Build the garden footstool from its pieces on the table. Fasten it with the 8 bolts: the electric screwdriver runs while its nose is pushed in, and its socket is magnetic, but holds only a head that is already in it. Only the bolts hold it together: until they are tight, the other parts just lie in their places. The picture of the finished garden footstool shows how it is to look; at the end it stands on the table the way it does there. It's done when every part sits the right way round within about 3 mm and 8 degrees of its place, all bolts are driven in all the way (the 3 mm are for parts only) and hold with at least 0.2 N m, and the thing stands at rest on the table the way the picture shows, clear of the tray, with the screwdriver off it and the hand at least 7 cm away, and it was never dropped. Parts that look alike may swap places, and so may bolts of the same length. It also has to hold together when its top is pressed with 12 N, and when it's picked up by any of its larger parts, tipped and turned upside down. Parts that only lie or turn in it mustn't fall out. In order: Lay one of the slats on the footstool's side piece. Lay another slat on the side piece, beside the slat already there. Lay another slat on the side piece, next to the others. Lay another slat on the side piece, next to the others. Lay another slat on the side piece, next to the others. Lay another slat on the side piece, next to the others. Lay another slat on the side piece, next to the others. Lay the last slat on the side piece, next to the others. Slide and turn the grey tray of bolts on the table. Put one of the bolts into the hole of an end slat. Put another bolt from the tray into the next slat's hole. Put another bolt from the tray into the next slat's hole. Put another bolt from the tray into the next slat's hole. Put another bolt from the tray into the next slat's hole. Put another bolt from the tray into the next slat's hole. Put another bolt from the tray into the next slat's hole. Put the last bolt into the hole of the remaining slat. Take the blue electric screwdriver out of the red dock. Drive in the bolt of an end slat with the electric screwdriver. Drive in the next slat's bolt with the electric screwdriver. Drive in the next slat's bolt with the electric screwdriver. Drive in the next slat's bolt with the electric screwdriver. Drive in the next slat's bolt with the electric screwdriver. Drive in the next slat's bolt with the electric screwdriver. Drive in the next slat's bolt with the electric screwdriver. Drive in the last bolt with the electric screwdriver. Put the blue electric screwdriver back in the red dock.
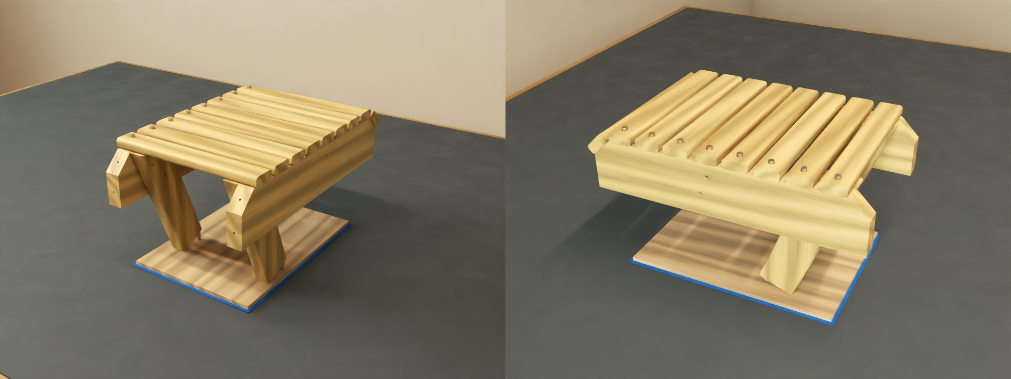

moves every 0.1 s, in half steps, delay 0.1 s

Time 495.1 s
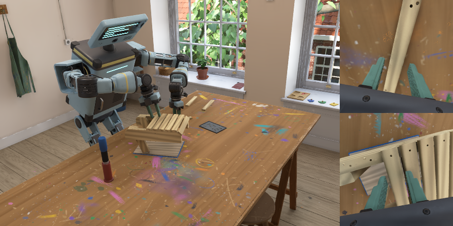C523 R473670635525597494594475476035e398607593 L502708705500600500546500411044e515632777

L502522500
L500514500
L500508500500498500503
L500504500
L500502500498500500496
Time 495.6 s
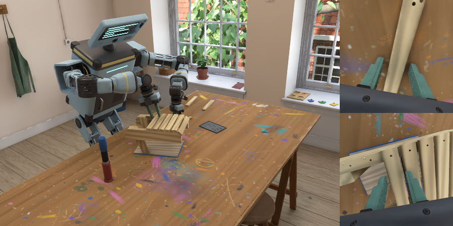C523 R473670635525597494594475476035e398607593 L502713705500600500547500412047e515634777

hold
L500500500500500500460
L500500500500500500460
L500500500500500500471
hold
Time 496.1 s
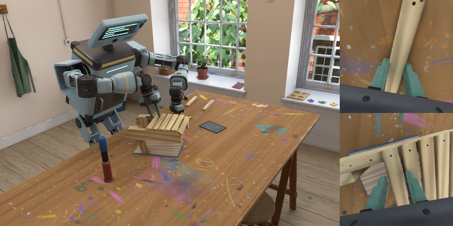C523 R473670635525597494594475476035e398607593 L502713705500600500547500412027e515634777

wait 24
L500498500
R500494500 L500494500
R498488500 L502488500
R498482500504502501500 L500478500498502500500
R500478502508504502500 L498468498495504497500
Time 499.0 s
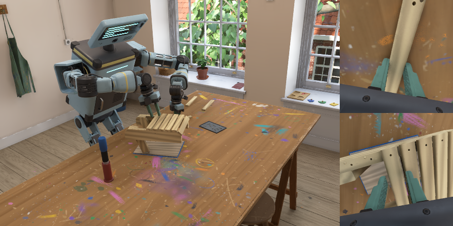C523 R473667635524597496594475475035e397606593 L502709705501600498546498411027e515633778

R500476502513506505500 L499460494489508496500
R499476504521508508500 L500458492485510495500e499476524
R501480504527510509500 L498458487479514492500
R500484502531510510505 L497458483474518489500
R500484502533512511500 L494458478471518490500
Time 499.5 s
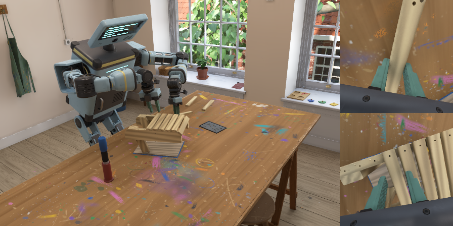C523 R473661636517597516592490463040e395608591 L501698701507597479533478408027e514628785

R502484502533512509500 L493458474471518490500
R504482501533512511500 L489460471470520488500
R504482499533512511500e496512497 L488460469470518488500
R504480499533512511500 L486460467471518490500
R505482497535514511500 L482460466471520490500
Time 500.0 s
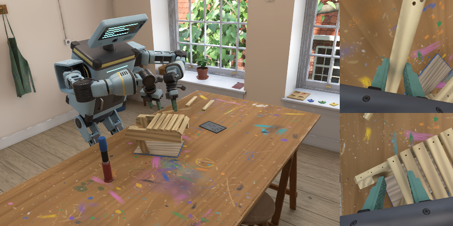C523 R474656636511589545587513452040e394612590 L498686693510587451513450414027e512626793

R507482497535512511500 L481460462469520490500
R505480495533512511505 L482462460469518490500
R507478497533512511500 L480462459472518488500
R507480495533512511500 L480460459472518488500
R507480495533512511500 L478460457469520490500
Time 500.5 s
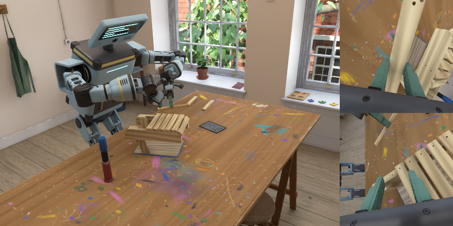C523 R475650634509571569578538451045e394618590 L493675682507569428492428431027e511627794

R509478498533512511500 L476462456469520490500
R509482498533512511500 L476460458470518488500
R509482498533512511500 L476460458470518488500
R509482498533512511500 L476462456471518490500e506512483
R509482498533512511504 L477462454471518490500
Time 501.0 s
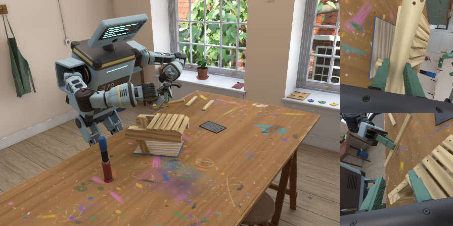C523 R478645634512550586569558456045e394624591 L486666671500548412475415454027e512631791

R508482500533514511500 L474460456470520488500
R510482502533514511500e496518501 L474460456470520488500
R510486502533512511500 L476462458471518490500
R510486502535512511504 L476462458471518490500
R507486504533512511504 L475462462471518490500
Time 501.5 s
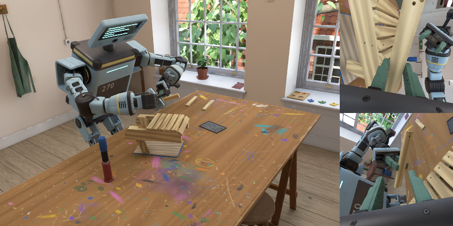C523 R480641634519523595557576470049e393631592 L479655659486523404460410484027e512638784

R507486506533512511497 L475460464469518490500
R508490512529510508500 L480462469471516490500
R509494518523510507500 L485466474477514491500
R509494524515506505500 L487476481485510493500
R507496524510504502500 L492486488491506496500
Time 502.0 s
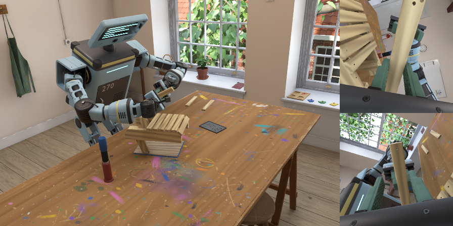C523 R483638639527501596549586485046e391638593 L474646651473502404452413512027e512645777

R506498522506502501500 L497494495494504499500
R503502515 L498498500
R502500509
L500500500
hold
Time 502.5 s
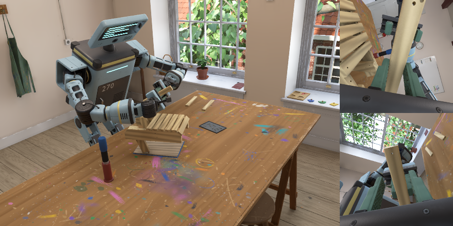C523 R483638641528500596548586487046e391640593 L474645650472500404452414514027e511646777

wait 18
R502500502
R503500507500500500503
R504502513
R505502517500500500494
R506500520
R508500522
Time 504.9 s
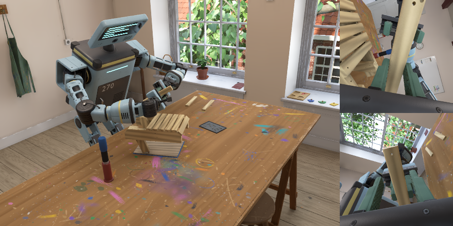C523 R485638645528500596548586487043e392640594 L474645650472500404452414514027e511646777

R506500520
R505500515
R502500511
R500500508
R501500504
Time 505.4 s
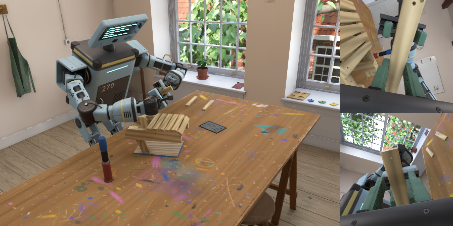C523 R486638649528500596548586486043e393641595 L474645650472500404452414514027e511646777

hold
hold
R500500500500500500460
R500500500500500500460
R500500500500500500460
R500498500500500500490
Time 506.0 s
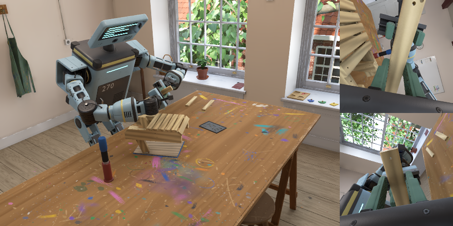C523 R486638649528500596548586486027e394641595 L474645650472500404452414514027e511646777

R500498500500500500490
R500500500500500500490
R500500500
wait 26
L500500500500500500523
hold
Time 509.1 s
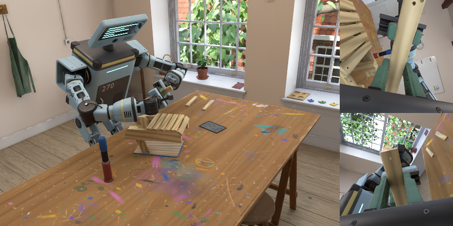C523 R486638649528500596548586486027e394641595 L474645650472500404452414514034e511646777

hold
hold
hold
R498500498 L501500504
R498498491498500500500 L502500509
R496498487496498499500 L505500517
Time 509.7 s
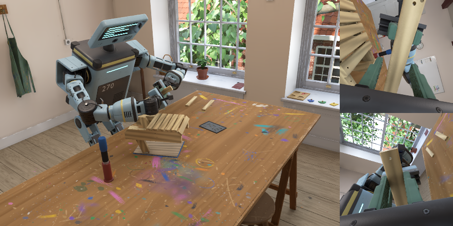C523 R486638648528500596548586486027e393640594 L474645651472500404452414514050e511646778

R493496482490494498500 L507500526
R491496482485490495500 L509500535497500495500
R489492484479488494500 L512500541496500489500
R486492487473486493500 L517502546496502481500
R486494489469484492500 L519502547493504474500
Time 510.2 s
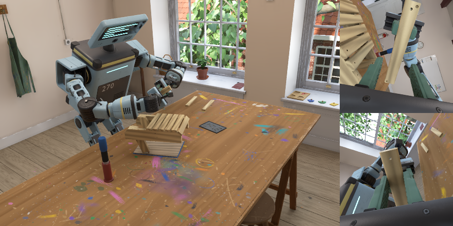C523 R483636644519515597555581477027e395633593 L477645661472500404444419516050e509643789

R486498491469482492500 L525506548494504470500
R483498493469482492500 L531508551494504468500
R481502492469484492500e507456497 L536510556495506466500
R481504494469484492500 L539510561497506465500
R480506496469484492500 L544512564499506465500
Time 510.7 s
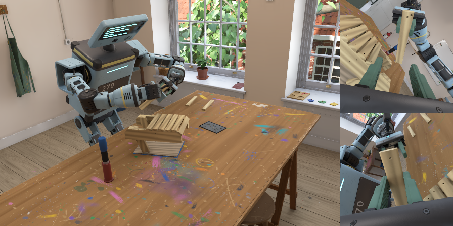C523 R478636641506542590565567464027e398622593 L486648677468505405423441523050e505634805

R480510496469482492500 L550514567501506465500
R478514496469482492500 L553516570503508466500
R478516496469482492500 L554518574505508466500
R478518496469484492500 L556520577507508467500
R480518496469484492500 L560522577509508467500
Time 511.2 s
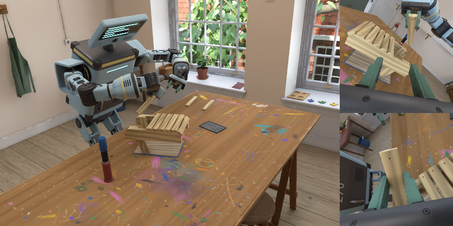C523 R473640641497565576576551459027e398615593 L499652695465517408410465527050e497623818

R480520496469482492500 L563526580513508468500
R480524496469482492500 L565526582515508468500
R482526496469484492500 L565528582517510469500
R482528496469484492500 L565530581517510469500
R484530497469482492500 L567530581518508471500
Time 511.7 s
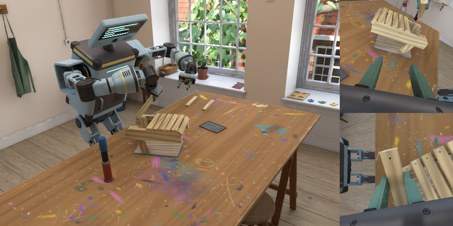C523 R467647639493586550587530460027e397610592 L519660719467541415406492533050e492616824

R486528497471482490500 L568528579522506474500
R486530497469482490500e500480502 L568530579524506474500
R488532498469484492500 L564532578526508475500
R491532496469484492500 L563532574526506475500
R493538494469484492500 L561536571527506477500
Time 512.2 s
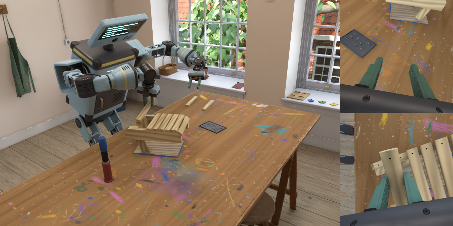C523 R464656639495597522594512469027e397606593 L537668742475566429408508539050e491614825

R495538495471484492500 L560538567529506479500
R498540498477486493500 L557536562530504482500
R500538498483490494500 L553536560532502482500
R500536498486494497500 L550538555532502482500
R500528498 L545538550532502484500
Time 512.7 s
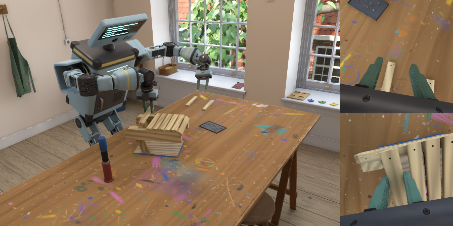C523 R463667638499600501598501479027e400606594 L553678759486587452412511546050e494617822

R500518500498500500500 L540538545533500486500
R500510500 L534536542535498489500
L527536536535498491500
L522536531535498491500
L516534524532496492500
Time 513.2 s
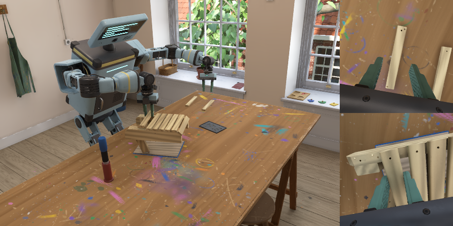C523 R463670638500600500598500479027e400608594 L561688771496598482412505548050e497622818

L511532518528496493500e513508484
L506532511521498496500
L503524507515498499500
L499518504508498500500
hold
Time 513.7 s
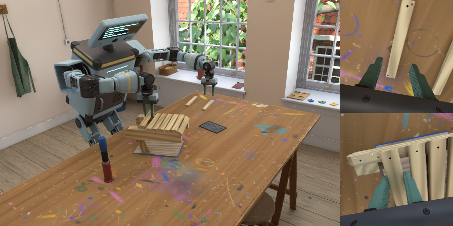C523 R463669638500600500598500479027e400608594 L563695774499600500411499546050e500624814

L500502500
hold
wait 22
R498502500
R498506500
R500508500500500498500e498498500
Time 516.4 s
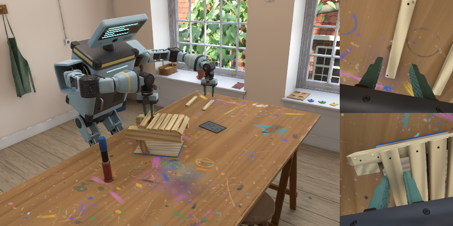C523 R463670638500600500598500479027e400608594 L563695774500600500411500546050e500624814

R500510500
R500510498
R500510498
hold
R500502500500498500515
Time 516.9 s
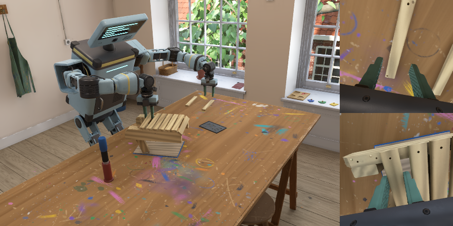C523 R463672637500600500598500479027e400609594 L563695774500600500411500546050e500624814

R500502500500498500504
hold
R504500499497502493500
R502500500496502487500
R500496500496504481500
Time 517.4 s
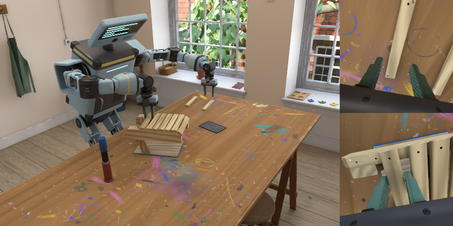C523 R463673637505600499598495479031e398609593 L563695774500600500411500546050e500624814

R498492500493506474500
R500492500493504474500
R502494500496502479503
R504498499498502487500
R507500497
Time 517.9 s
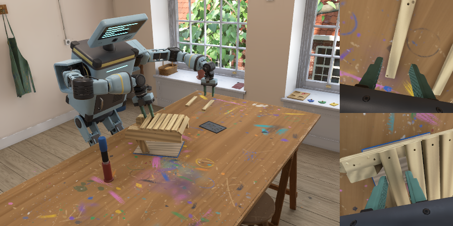C523 R464671637525597494594474476034e392608590 L563695774500600500411500546050e500624814

R508500500
R508500500
R506500499
R504500499500500500504
R505500497
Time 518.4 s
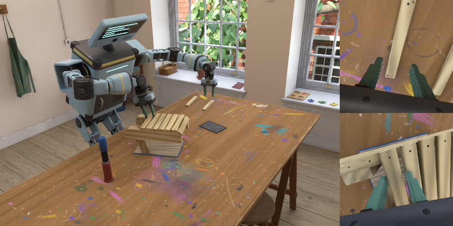C523 R465671637525597494594475476038e394609591 L563695774500600500411500546050e500624814

hold
R502500498500500500497
hold
hold
hold
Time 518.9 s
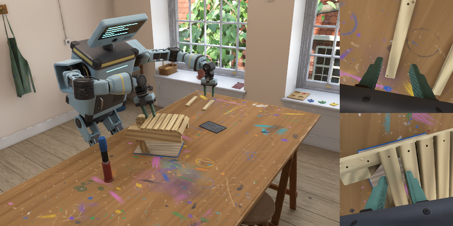C523 R466671637524597494594475476035e394609591 L563695774500600500411500546050e500624814

R500500500
R498500502
R496496501
R496492501
R496494501
hold
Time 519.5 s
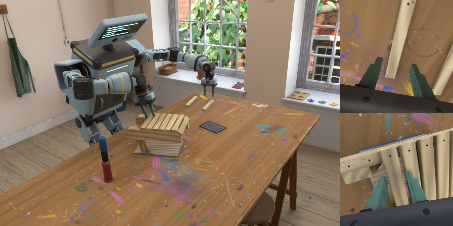C523 R465670637525597494594474476035e393608590 L563695774500600500411500546050e500624814

R500500500
hold
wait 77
L498506498
L499512496500500500503
L497522493
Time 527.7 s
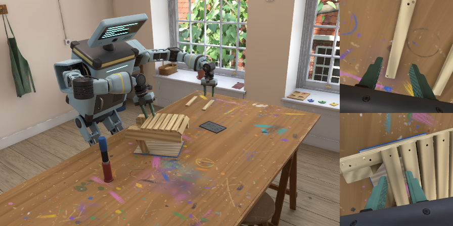C523 R465670637525597494594475476035e393608590 L563696773500600500411500546050e500625814

L497530493500500500495
L497540493
L497544493500500500495
L497540493
L496536497
